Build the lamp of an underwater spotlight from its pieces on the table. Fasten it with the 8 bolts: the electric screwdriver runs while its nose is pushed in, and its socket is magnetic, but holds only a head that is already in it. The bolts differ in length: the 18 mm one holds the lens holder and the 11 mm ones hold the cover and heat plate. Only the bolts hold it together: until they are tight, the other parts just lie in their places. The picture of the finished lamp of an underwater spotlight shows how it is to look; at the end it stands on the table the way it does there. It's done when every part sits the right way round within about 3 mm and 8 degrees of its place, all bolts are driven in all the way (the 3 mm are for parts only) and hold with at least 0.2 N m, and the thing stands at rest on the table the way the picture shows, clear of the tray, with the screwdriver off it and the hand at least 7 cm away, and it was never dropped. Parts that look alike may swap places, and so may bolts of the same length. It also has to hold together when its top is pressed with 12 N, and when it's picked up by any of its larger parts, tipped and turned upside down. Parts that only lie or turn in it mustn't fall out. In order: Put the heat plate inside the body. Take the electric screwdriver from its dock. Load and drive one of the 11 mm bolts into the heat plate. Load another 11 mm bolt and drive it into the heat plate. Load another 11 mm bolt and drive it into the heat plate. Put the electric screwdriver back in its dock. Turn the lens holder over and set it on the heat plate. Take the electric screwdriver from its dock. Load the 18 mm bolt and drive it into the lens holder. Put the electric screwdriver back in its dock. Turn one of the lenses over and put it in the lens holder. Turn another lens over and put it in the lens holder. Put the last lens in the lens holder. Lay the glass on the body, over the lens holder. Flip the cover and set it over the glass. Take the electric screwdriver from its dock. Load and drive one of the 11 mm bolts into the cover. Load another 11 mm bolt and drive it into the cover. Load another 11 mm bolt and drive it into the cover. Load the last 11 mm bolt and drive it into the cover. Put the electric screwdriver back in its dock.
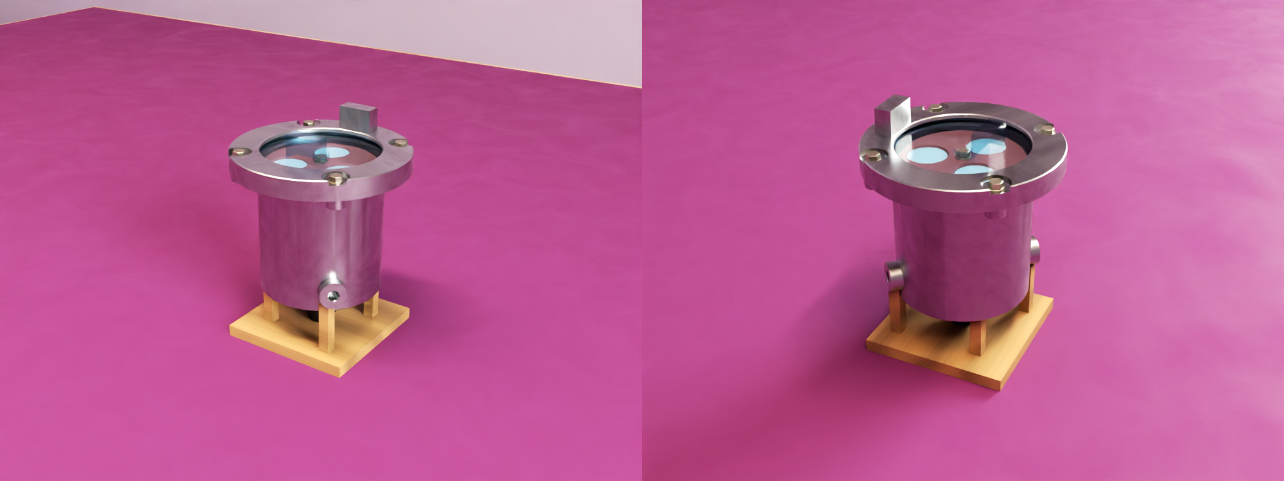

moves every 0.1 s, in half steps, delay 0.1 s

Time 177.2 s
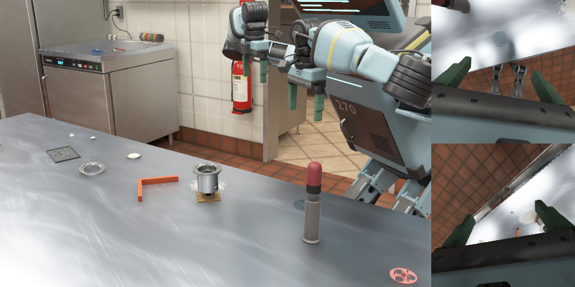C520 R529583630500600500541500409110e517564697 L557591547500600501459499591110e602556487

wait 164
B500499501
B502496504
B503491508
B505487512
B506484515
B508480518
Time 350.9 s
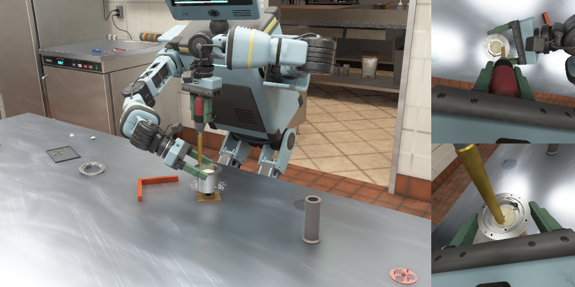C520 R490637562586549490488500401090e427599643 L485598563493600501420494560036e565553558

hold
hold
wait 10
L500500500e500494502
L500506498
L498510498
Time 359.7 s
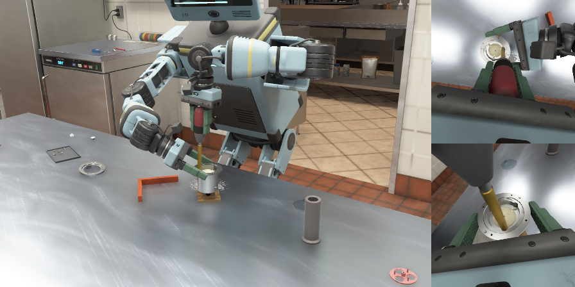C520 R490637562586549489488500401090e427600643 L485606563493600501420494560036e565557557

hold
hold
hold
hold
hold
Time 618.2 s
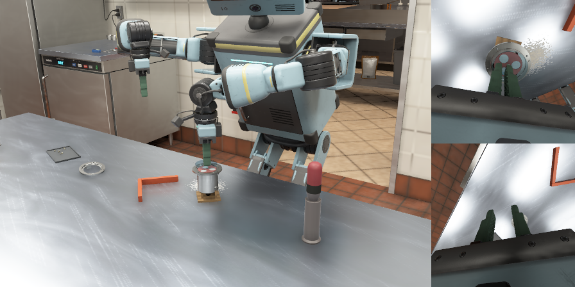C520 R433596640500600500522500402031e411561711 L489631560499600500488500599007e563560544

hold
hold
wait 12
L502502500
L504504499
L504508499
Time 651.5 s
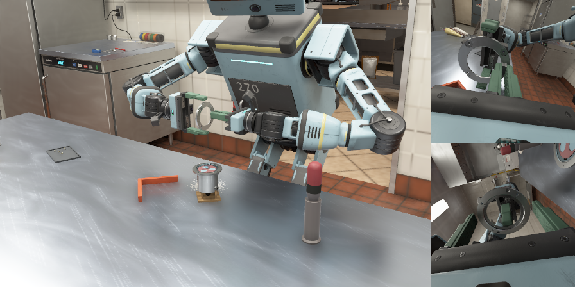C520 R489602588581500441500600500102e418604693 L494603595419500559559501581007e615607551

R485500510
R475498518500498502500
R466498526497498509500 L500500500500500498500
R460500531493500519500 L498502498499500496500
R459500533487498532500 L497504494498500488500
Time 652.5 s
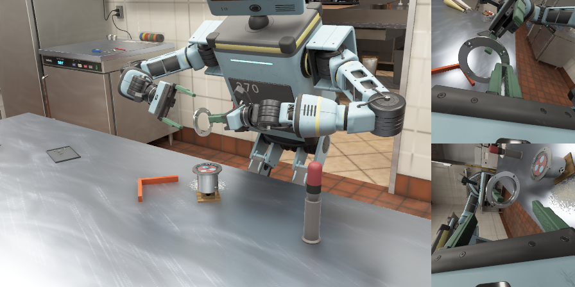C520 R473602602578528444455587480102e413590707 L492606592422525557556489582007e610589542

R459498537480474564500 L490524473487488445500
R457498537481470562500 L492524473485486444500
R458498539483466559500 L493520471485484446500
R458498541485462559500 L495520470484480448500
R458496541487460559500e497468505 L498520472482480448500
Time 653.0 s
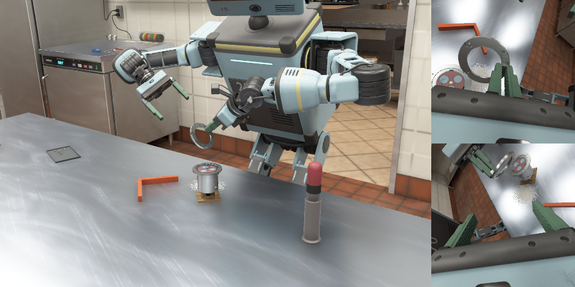C520 R461601612564561453424543451102e411580712 L490612585440567544537474589007e596567538

R458494541491456556500 L496518474480480449500e423436510
R458494541494452554500 L496516472480478451500
R458494539496450549500 L495514470478476453500
R458496539500450549500 L496516472477476455500
R458494543502446548500 L496518474475478459500e420460533
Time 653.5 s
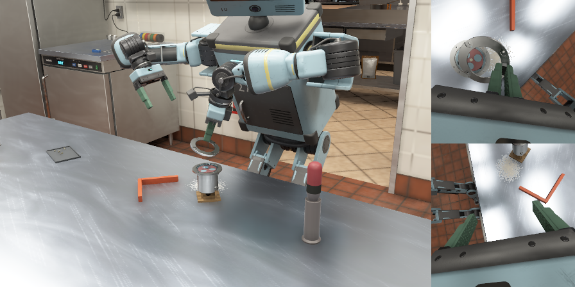C520 R450600623542585470442500418102e411574712 L489618577474594519505481598007e575552541

R460492543505444544500 L499522478479482467500
R458492543509444541500e498480490 L500528486484488478500
R458490541512444539500 L501536492490494489500
R459490537515446534500 L501540496495496495500
R466492530515454528500 L502536500
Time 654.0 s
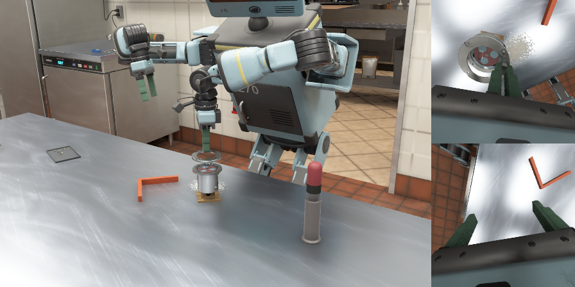C520 R438598635514598490495490401102e410569711 L488625572498600501488499599007e559548548

R477496522511468519500 L500526500
R488500514508482511500 L500516502
R495500507503492504500
L500502500
hold
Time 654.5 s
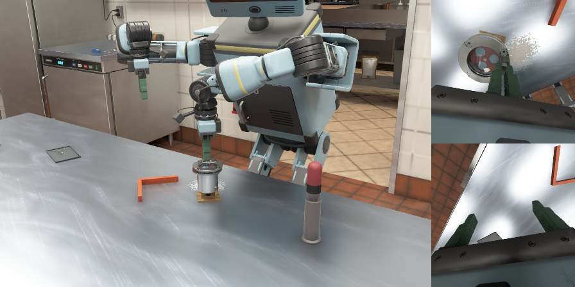C520 R432597640500600500522500402102e410568709 L489632572499600500487500599007e558551547

hold
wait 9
L500502500
L498506500
L498508500
L500508500498500498500
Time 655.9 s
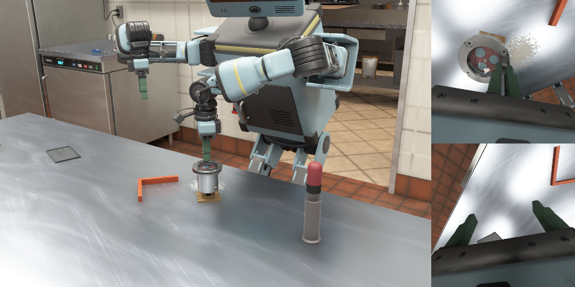C520 R432597640500600500522500402102e410568709 L488632571499600500487500599007e557552547

hold
hold
hold
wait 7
L502502502500500500514
L502502502500500500511
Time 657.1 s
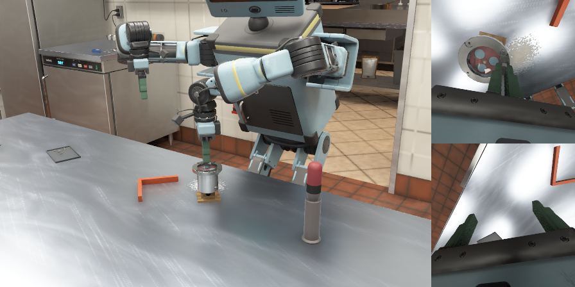C520 R432597640500600500522500402102e410568709 L488633571500600499487501599007e557552548

hold
hold
hold
L498494498
L500484498
L500470500
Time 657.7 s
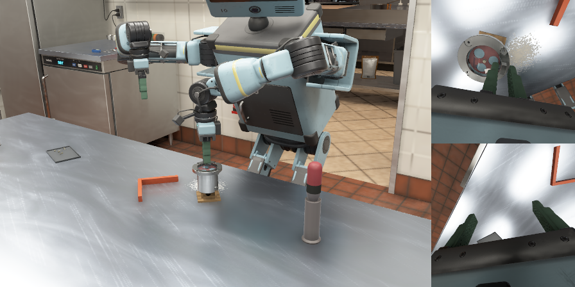C520 R432597640500600500522500402102e410568709 L488633571500600499487501599018e557552548

L500460502
L500464502
L500476500
L500486500
hold
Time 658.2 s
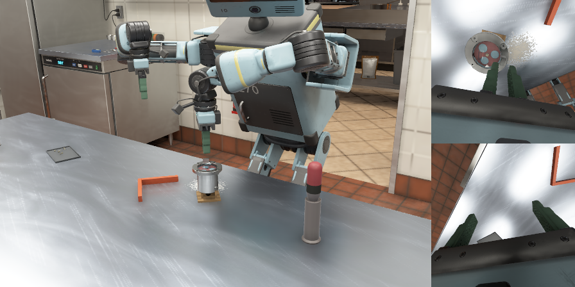C520 R432597640500600500522500402102e410568709 L488625572500600499487501599018e559548548

hold
hold
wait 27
L500500500500500500504
L502494498
L507484493500496500500
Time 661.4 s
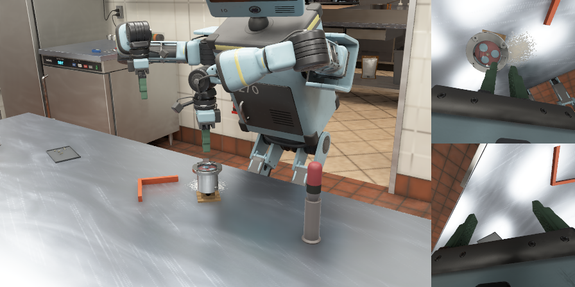C520 R432597640500600500522500402102e410568709 L488624572500600499487501599022e559548548

L518468483500490500500e524478496
L526452474500486500508
L538444460500482500500
L548450446502480500504e565476488
L557462436502478500500
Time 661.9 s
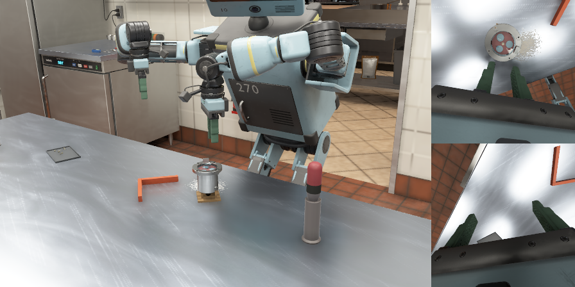C520 R432597640500600500522500402102e410568709 L496613564499600499475501597034e567543546

L564476431500478500505
L566486429500478500500
L567488427500478500504e574500492
L567488427500480500500
L565488427500478500505
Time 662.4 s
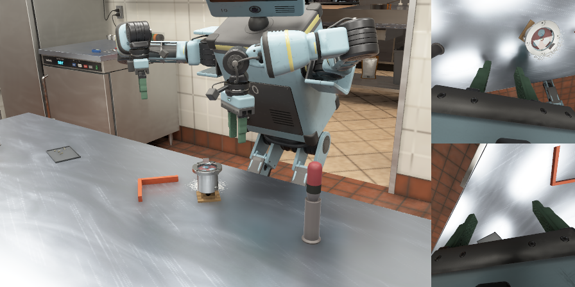C520 R432597640500600500522500402102e410568709 L513607545499600500456500590043e588541543

L565492427500478498500
L567492427500478498504e559506503
L570492428500478500500
L568490429500478500505
L568492429500478498500e544508507
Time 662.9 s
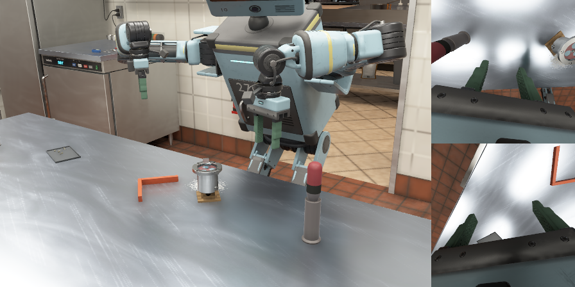C520 R432597640500600500522500402102e410568709 L532604524499600500438499578057e606544543

L564490431500480500504
R500500500 L564490433500480500500
L566492431500478500500
L559498438500480498500e521506505
L545502452498486498500
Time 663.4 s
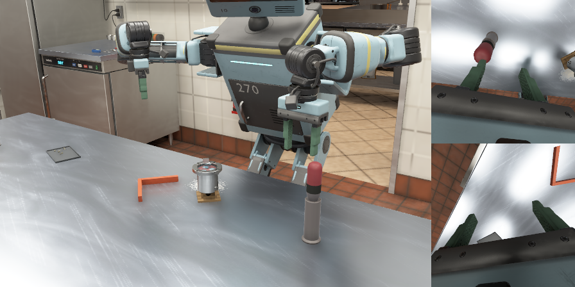C520 R432597640500600500522500402102e410568709 L550602505499600501423499564061e616547544

L528504469498490500500
L514508486500496500505
L505506495
L502502498500500500497
L500500500
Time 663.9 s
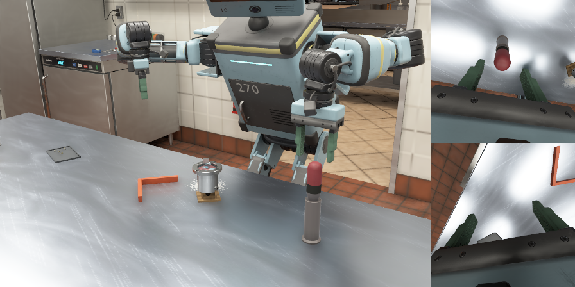C520 R432597640500600500522500402102e410568709 L556604500499600500420499560066e619548545

hold
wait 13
L500502500
L500506500
L502514500500498500503
L502530500
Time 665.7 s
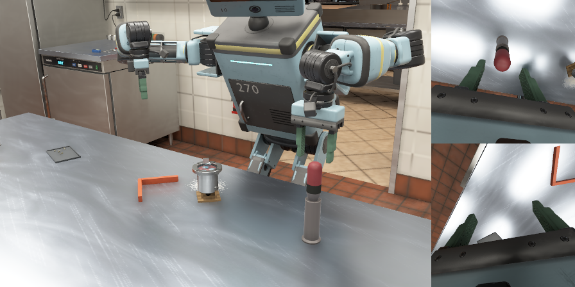C520 R432597640500600500522500402102e410568709 L555604500499600500420499560063e619549545

L502546500500500500493
L500558500e499514496
L500566500500500500493
L500560498
L500550498
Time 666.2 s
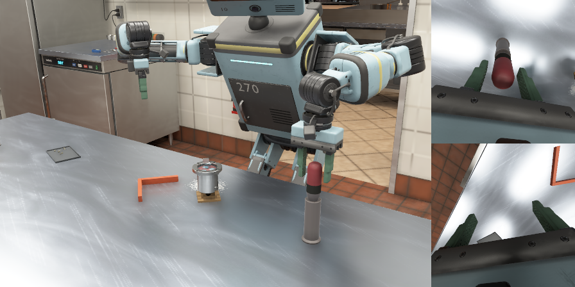C520 R432597640500600500522500402102e410568709 L556619500499600500419499559054e619553544

L500530498
L500516500
L500506502
hold
L500500500
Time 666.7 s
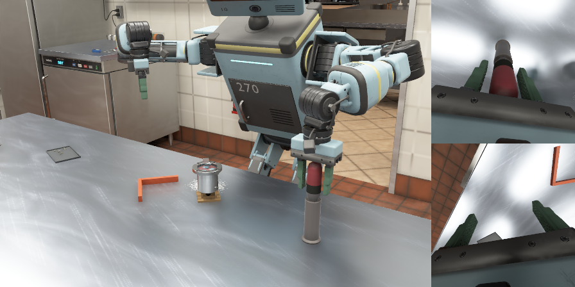C520 R432597640500600500522500402102e410568709 L556625500499600500419499559054e618556543

hold
L500500500500500500473
hold
hold
hold
L500500500500500500490
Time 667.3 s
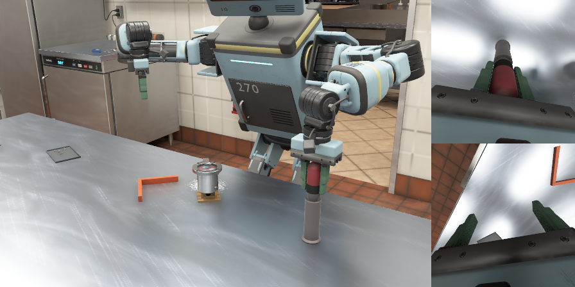C520 R432597640500600500522500402102e410568709 L556625499499600500419499559036e618556543

L500500500500500500490
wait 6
L500496500
L500490500
L500476498
L500462498
L498446500e501476504
Re499504496 L498434502
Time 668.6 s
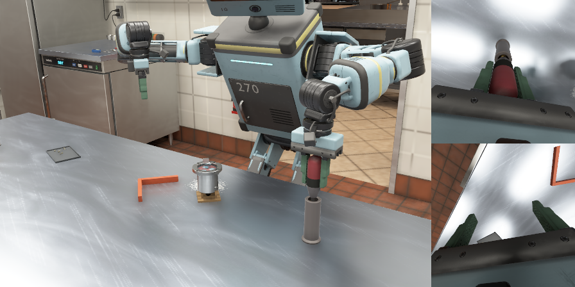C520 R432597640500600500522500402102e410568709 L556619499499600500419499559036e619555543

L498424502e499472506
L500424502
L498414498
L502428502500500498500
L500438502
